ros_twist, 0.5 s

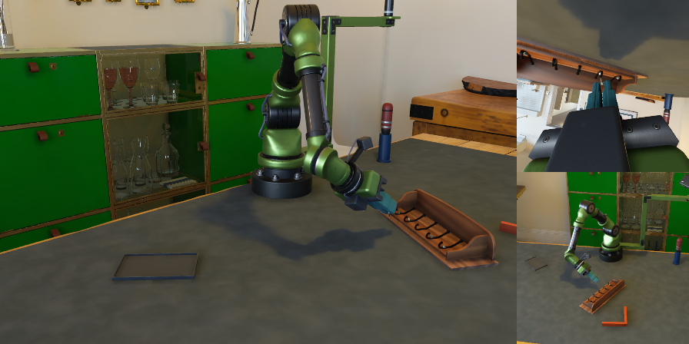R 367 -40 60, 24 78 -57, -95 5 -32, 6. Camera 920 -933 443, -71 65 -29, 68 74 0

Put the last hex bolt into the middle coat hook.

twist: {linear: {x: 0.100, y: 0.048, z: -0.009}, angular: {x: 0.73, y: 0.35, z: -0.69}}
gripper: {position: 0.006}
